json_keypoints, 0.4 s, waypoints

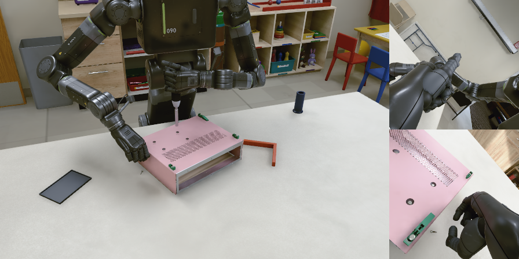R 332 -246 77, -10 9 -99, 83 56 -3, 3, tips 17 33 107, 18 61 108, 6 43 74, -10 40 66, -22 39 59. L 188 -116 331, -73 -68 5, -68 73 -7, 0, tips 65 -95 80, 22 -37 72, 5 -30 63, -11 -30 65, -29 -45 76. Base. Camera 1318 -379 792, -81 28 -52, 32 95 0
{"right": {"points": [343.5, -256.6, 196.4, 321.9, -252.7, 77.9, 341.3, -239.6, 77.1], "thumb": [17.3, 33.5, 106.6], "index": [18.2, 60.6, 108.2], "middle": [6.4, 43.3, 74.3], "ring": [-10.0, 40.0, 66.2], "little": [-21.6, 38.9, 59.5]}, "left": {"points": [276.1, -34.9, 324.7, 181.4, -109.0, 330.2, 195.0, -123.6, 331.6], "thumb": [65.1, -95.4, 79.8], "index": [21.7, -36.8, 72.4], "middle": [4.8, -30.1, 63.2], "ring": [-11.2, -29.8, 64.6], "little": [-28.6, -44.8, 76.2]}, "base": [0.0, 0.0, 0.000]}

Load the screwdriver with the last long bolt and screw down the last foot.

{"right": {"points": [337.4, -255.0, 169.2, 315.9, -251.0, 50.7, 335.3, -237.9, 49.9], "thumb": [17.4, 34.0, 106.7], "middle": [6.4, 43.6, 74.3], "ring": [-10.0, 40.0, 66.3], "little": [-21.5, 38.9, 59.5]}, "left": {"points": [276.1, -34.8, 325.7, 181.3, -109.0, 330.5, 195.0, -123.6, 332.0], "thumb": [63.9, -95.7, 79.8], "index": [21.8, -38.8, 69.3], "middle": [4.9, -33.7, 59.5], "ring": [-11.3, -31.7, 61.2], "little": [-28.6, -44.7, 74.6]}}
